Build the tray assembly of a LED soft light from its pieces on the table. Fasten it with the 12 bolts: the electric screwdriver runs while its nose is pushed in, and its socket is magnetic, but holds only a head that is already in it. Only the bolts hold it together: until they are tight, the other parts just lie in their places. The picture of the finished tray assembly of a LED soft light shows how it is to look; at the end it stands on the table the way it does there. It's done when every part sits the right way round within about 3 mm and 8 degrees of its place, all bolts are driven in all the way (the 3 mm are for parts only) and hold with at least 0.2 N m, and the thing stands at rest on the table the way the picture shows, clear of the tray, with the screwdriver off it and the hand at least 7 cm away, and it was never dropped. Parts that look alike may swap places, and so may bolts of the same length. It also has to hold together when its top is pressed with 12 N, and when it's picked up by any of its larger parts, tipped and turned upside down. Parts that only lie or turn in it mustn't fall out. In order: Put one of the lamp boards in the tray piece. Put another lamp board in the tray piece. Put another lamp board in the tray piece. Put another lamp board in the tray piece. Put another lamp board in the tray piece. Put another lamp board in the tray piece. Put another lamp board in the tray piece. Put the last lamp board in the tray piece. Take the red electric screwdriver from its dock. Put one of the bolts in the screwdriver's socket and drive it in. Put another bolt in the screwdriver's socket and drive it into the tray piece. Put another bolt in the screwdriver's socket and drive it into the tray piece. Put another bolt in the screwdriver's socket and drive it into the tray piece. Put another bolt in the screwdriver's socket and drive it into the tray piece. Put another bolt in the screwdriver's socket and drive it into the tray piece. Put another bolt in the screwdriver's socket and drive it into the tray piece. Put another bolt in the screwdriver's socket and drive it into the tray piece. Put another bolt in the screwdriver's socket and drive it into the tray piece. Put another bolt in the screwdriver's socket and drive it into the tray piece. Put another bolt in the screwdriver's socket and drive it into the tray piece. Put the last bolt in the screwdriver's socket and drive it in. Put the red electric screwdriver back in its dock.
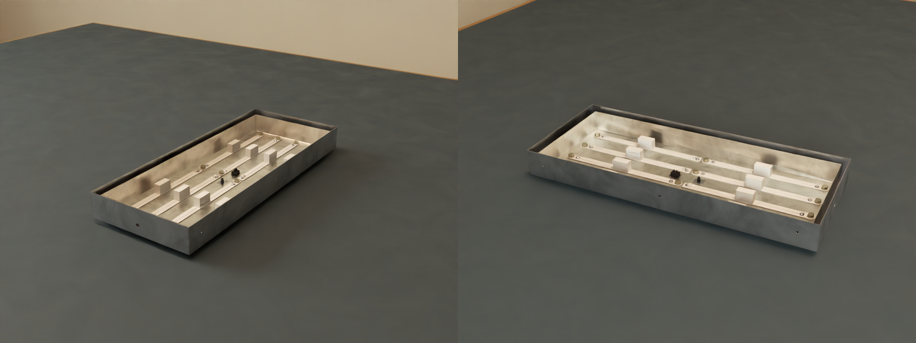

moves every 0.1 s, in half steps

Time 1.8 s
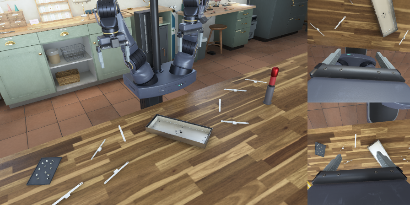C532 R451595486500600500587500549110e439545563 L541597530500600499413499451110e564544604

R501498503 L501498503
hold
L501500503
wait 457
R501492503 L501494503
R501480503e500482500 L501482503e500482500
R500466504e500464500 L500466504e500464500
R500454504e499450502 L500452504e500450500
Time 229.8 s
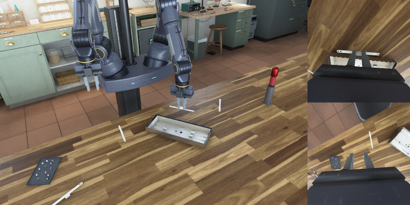C532 R424620475500600499599501516031e418514537 L528666498500600501590500457017e510543537

L416498436498504499500
L419502439500506500500
L439516454
L463530470
L484534487
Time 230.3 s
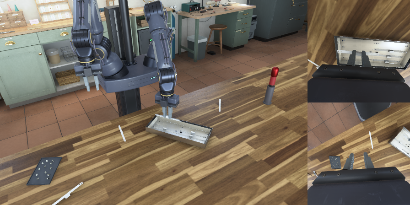C532 R424620475500600499599500516031e418514537 L508669482501600501589500454017e497552531

L496528498
L501516503
hold
hold
hold
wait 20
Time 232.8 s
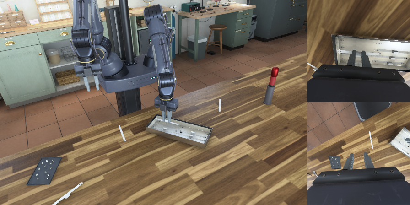C532 R424620475500600499599500516031e418514537 L507673481501600501589500454017e497555530

L499506502
L499518502
L499530502
L500532500497500501500
L501528498
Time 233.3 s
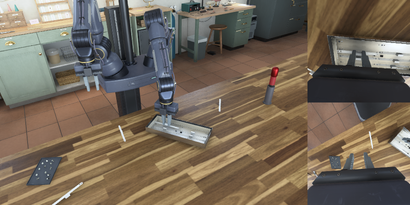C532 R424620475500600499599500516031e418514537 L507679481501600501589500454017e498558527

L502518501
L501510503
L500504504
L500504504
L501504503
L501506503
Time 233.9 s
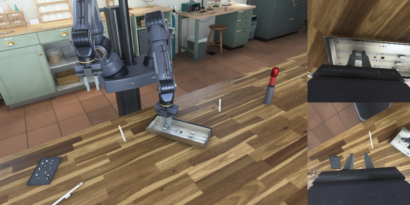C532 R424620475500600499599500516031e418514537 L507682481500600500589500454017e498561526

hold
R501498503
hold
hold
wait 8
L500504504
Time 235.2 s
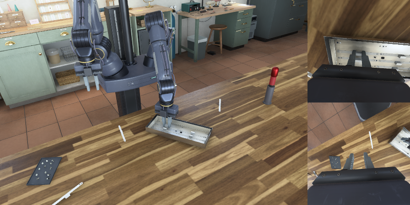C532 R424620475500600499599500516031e418514537 L507682481500600500589500454017e498561526

L500500504
L500496504
hold
hold
L501500503500502500500
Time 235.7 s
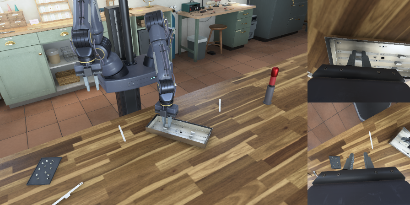C532 R424620475500600499599500516031e418514537 L507682481500600500589500454017e498560527

L501502503
L499502502500500500500
L499504502
hold
L501502503
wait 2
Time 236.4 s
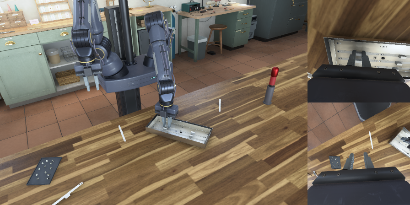C532 R424620475500600499599500516031e418514537 L507683481501600500589500453017e498561526

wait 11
L501500503
L499498502
hold
L500496500
L500498500
L500500500
L502502501
L502504501
hold
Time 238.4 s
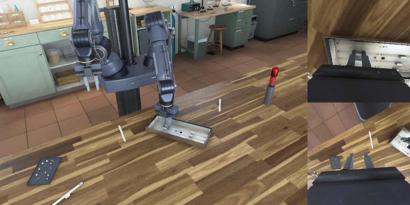C532 R424620475500600499599500516031e418514537 L507683481500600501589500453017e498561526

hold
hold
hold
hold
hold
hold
hold
hold
hold
hold
hold
L502504501500500500514
L502504501500500500513
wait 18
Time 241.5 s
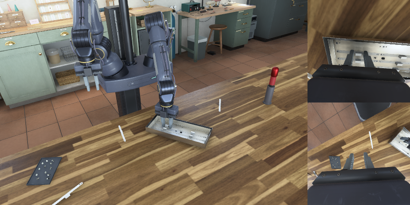C532 R424620475500600499599500516031e418514537 L507683481501600501589500453030e498561526

hold
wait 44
R501500498 L499494502
R501510487500496500500 L498476504
R503522471502490501500 L501452507
R504536454502484501500 L509424515498506499500e513440531
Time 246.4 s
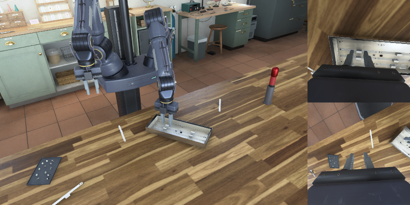C532 R424624470499600500598501521031e422515532 L507676482500600500588500453030e498557528

R503544439502478501500 L522412526500516500500
R505550429502476501500 L539416546500530500500
R507552425504476502500 L554432563500540500500
R506556421504474502500 L563442573500546500500
R505556418501474503500 L566450576502550501500
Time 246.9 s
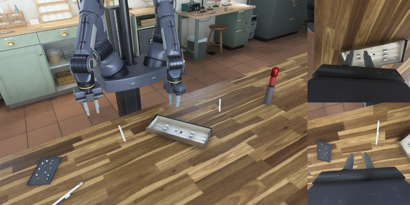C532 R425639449497600504591501542031e434527508 L520657496500600499568499427030e509538542

R504554415499474502500 L568452577503554499500
R506550416502474501500e520572424 L566454576501554498500
R503550419502476501500 L564456576500552500500
R502554421501476503500 L566456576502550501500
R503558419501474503500 L570454578503552499500
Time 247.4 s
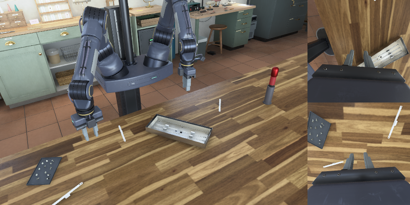C532 R426654427495600506578500562031e438546488 L537645516500600499526499403030e526525561

R506556422502474501500 L569454575501552498500
R504550426502476501500 L568454577500552500500
R503542434499480502500 L567454579500552500500
R503534456499486502500 L564456576503550499500
R503526476 L564454576503552499500
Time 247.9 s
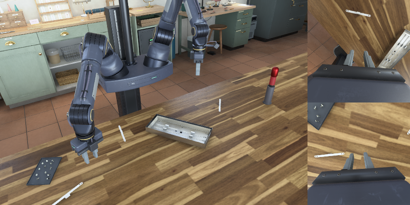C532 R427667410493599508566499575031e436569475 L555632536500600499478499403030e536519586

R501512492497496501500 L566454576501552498500
R501500498 L566456576500550500500
R499496502498500499500 L563458573502548501500
L554462563503542499500
L538472546501530498500
